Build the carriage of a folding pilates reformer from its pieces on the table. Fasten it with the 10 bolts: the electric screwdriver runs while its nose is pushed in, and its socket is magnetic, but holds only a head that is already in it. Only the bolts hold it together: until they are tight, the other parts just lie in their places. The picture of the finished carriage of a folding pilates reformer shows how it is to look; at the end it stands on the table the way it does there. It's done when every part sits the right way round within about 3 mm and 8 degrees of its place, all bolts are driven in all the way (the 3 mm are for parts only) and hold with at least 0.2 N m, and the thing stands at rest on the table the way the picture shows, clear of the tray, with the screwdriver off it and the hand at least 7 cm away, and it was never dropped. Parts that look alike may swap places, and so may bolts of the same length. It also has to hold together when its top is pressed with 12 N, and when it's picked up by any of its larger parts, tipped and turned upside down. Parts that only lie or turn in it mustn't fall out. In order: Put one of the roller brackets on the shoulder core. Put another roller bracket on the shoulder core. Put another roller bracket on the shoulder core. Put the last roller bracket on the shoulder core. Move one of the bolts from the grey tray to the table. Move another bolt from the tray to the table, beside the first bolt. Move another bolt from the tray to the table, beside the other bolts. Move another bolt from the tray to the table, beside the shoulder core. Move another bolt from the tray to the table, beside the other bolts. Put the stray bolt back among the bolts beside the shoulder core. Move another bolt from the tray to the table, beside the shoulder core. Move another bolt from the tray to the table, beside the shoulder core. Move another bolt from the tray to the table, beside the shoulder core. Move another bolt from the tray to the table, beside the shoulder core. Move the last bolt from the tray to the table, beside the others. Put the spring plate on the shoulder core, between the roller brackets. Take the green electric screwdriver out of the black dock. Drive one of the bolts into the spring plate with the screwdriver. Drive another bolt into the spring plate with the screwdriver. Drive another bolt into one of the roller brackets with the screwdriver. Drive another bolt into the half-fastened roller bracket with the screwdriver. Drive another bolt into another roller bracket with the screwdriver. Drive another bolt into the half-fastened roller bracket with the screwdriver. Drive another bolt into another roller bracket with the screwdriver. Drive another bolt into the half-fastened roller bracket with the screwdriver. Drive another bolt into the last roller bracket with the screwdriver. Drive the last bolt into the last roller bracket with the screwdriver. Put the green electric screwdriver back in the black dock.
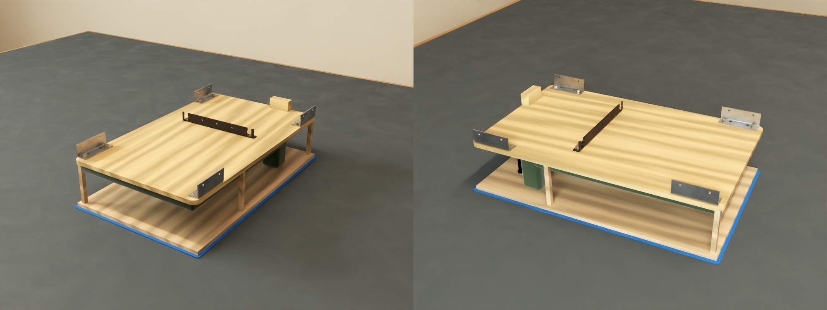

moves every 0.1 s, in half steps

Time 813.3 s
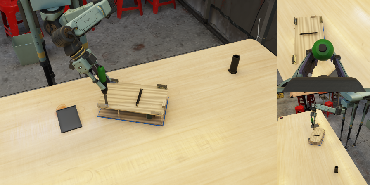C543 R454683467554583484471501404030e452641561

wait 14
R502506500
R502504500
R502498500
R502492500
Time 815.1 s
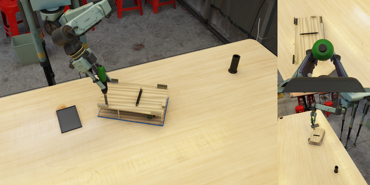C543 R455682467553583485471501404030e452641561

R502482500
R502468502
R508456509496498501500
R517460517494494503500
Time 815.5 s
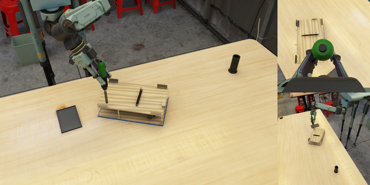C543 R456676468553583484471500404030e451639562

R537470536489488508500
R549476552486482513500
R565486572481476517500
R573496581479470520500
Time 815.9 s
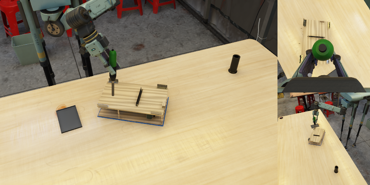C543 R467672480547586481486486402030e456639575

R577506586479468522500
R578508588480468524500
R578510590480468524500e522546592
R578512588482466523500
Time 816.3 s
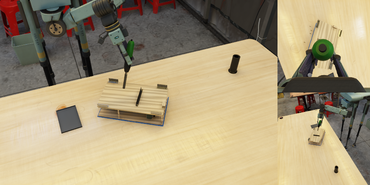C543 R483674498537590477512472405030e461647595

R577516586482466523500
R575516583482466523500
R573516583484466525500
R569514582486464525500
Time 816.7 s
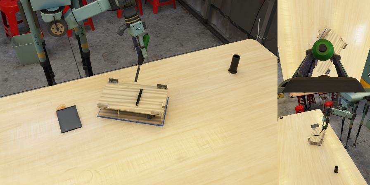C543 R498678515526593474540465415030e462656610

R562514579486466525500
R558516579486466525500
R559526573488464526500
R557538563490464526500
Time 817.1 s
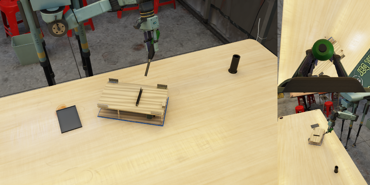C543 R511682531515594470566468432030e461662620

R558556555491462528500
R555570548489460530500
R547580539491460532500
R542584533493460532500
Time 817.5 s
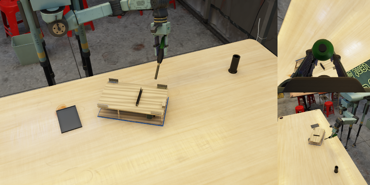C543 R522698540503594467588481456030e462671622

R537578524494466527500
R531570517495472521500
R520550509498482512500
R509532505499488508500
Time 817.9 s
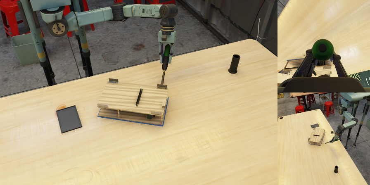C543 R527711543496593464596493472030e463679621

R502514502
R500506500
hold
hold
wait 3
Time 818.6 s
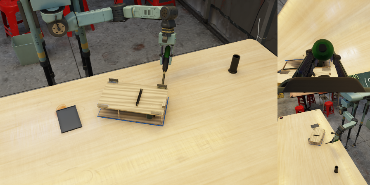C543 R527712543496593464596494474030e463680621

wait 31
R497498496
R497500492
R496500489
R496500487
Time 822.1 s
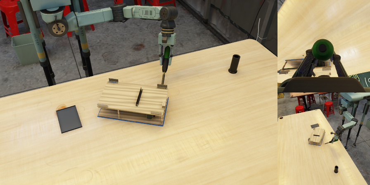C543 R527713542496593464596494474030e463680620

R493500485
R495500485
R498500486498500500500
R497498484
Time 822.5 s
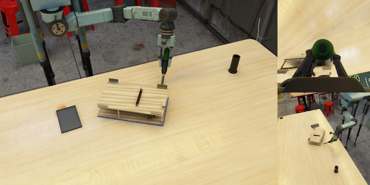C543 R526713538496593464596494474030e464680619

R495498485
R495498483
R497500482
R497500480
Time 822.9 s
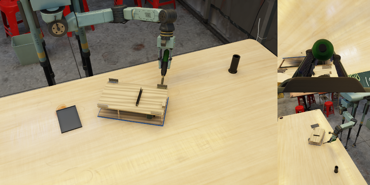C543 R525713535496593463596494474030e464680617

R497498480
R495498485500500502500
R496498487501498504500
R499500492502492512500
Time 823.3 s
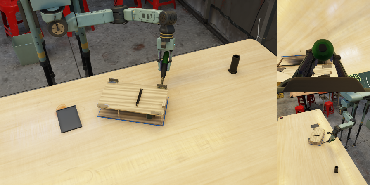C543 R524713531494593464596496474030e465680614

R499500496503486520500
R498500500505480528500
R498502500507478529500
R498502498506482523500
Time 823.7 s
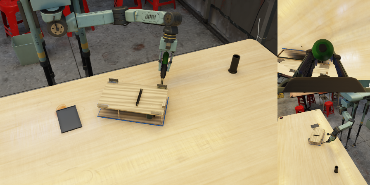C543 R524714531483592465598513487030e466679607

R500502498502490512500
R500502500497502496500
R500502500493512485500
R502504502489520473500
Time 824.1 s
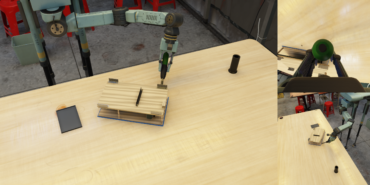C543 R524714531483592465598513487030e466679608

R502504502486526466500
R502502502487530460500
R500500500489532457500
R500498500491530457500
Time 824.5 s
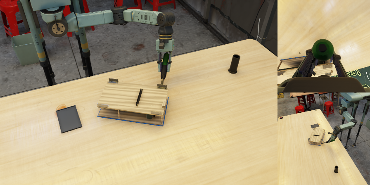C543 R525715531500591458593485468030e464684619

R498498498493530457500
R497496496495528460500
R497494496498526462500
R497494496499522470500
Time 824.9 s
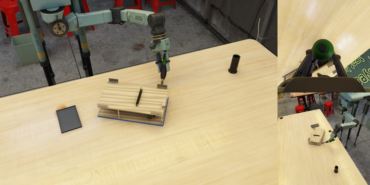C543 R524714530518586452577457452030e460688628

R495496497498516478500
hold
hold
R500500498501498506500
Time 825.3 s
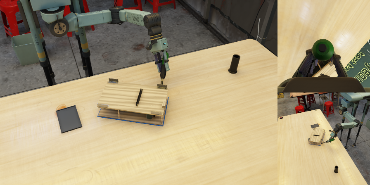C543 R524714530524583450568449448030e459689631

R500500498502494512500
R502500498504488522500
R500500498505482528500
R500500498507478531500
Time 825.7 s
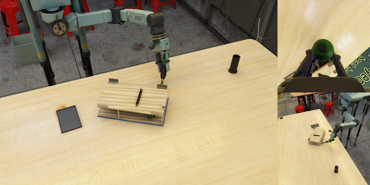C543 R524714530517587454578460452030e461686627

R498500498507478531500
R498498498507478529500
R498498500506480525500
R498494502507486519500
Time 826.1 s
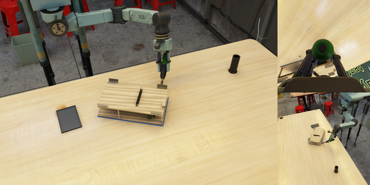C543 R524714530505591460591479464030e463682620

R499490504511490514500
R495480505516490509500
R492472503521490507500
R492468501523490504500
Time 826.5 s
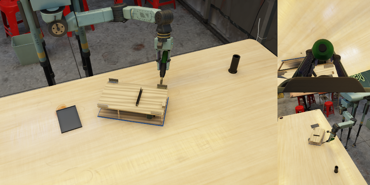C543 R523711531500595470594490469030e465676615

R492468499523492504500
R492474499519494503500
R494480501512496502500
R498488500
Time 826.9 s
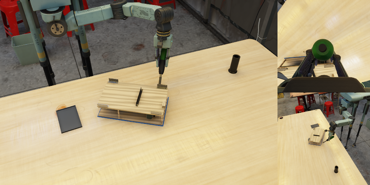C543 R522706531499599483596496472030e466669608

hold
R500498500
hold
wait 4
R500498500500498500500
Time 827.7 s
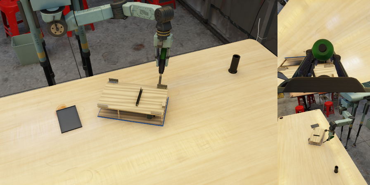C543 R522705531499599483596496473030e465669608

hold
hold
hold
hold
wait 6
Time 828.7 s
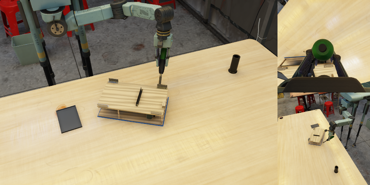C543 R522705531499599483596496473030e466669608

hold
hold
hold
hold
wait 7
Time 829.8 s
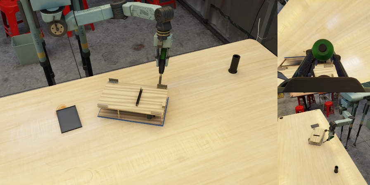C543 R522705531499599483596496473030e466669608

hold
hold
hold
hold
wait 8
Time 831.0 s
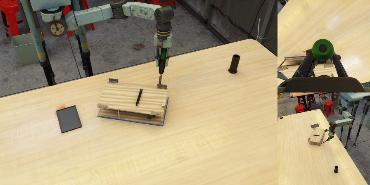C543 R522705531499599483596496473030e466669608

hold
hold
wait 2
R500502500
R500508500
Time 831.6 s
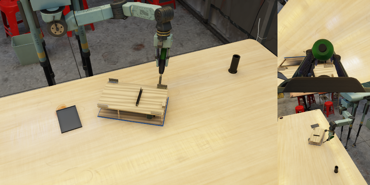C543 R522706531499599483596496473030e466669608

R500508500
R500506500
R500502500
R500504500
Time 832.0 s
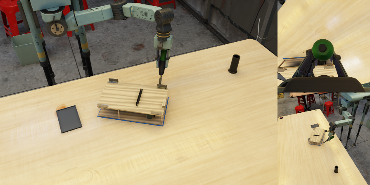C543 R522707531499599483596496473030e466670608

R500504500
R500504500
R500498500
hold
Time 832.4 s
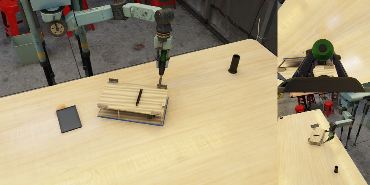C543 R522708531499599483596496473030e466670608

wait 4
R500498500
hold
R500496502
R500490500500502500500
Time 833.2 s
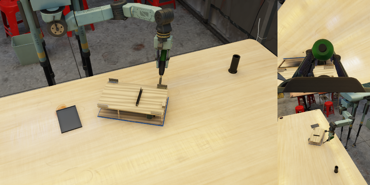C543 R522708531499599483596496473030e466670608

R500482500500504498500
R501468496501512494500
R505454493502526486500
R512436486502546475500
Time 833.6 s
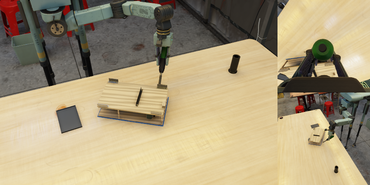C543 R522702530502599484593492464030e465667607

R519422479504562465500
R517410469509576458500
R512406463517584455500
R500410451523586454500
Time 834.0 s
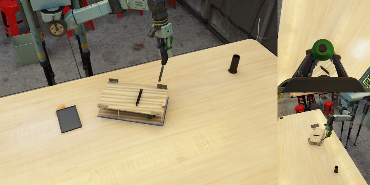C543 R526685524521596484558475423030e464657603

R487418437525582453500
R475440423527578455500
R467464414529572458500
R464486417529560465500
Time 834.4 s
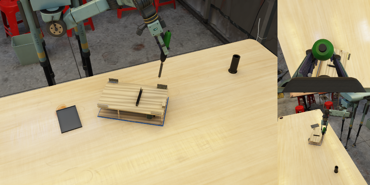C543 R521672509543589485499483401030e461649597

R465498423526548471500
R472506444519534481500
R480510467512520488500
R489512486505510495500
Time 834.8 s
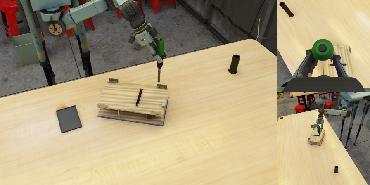C543 R516673497553584485472500404030e461646590

R495510495502504498500
R498508502
hold
R501502504
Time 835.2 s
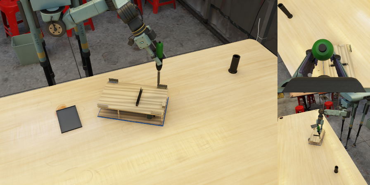C543 R515675497553583485470501405030e461647591

hold
hold
hold
hold
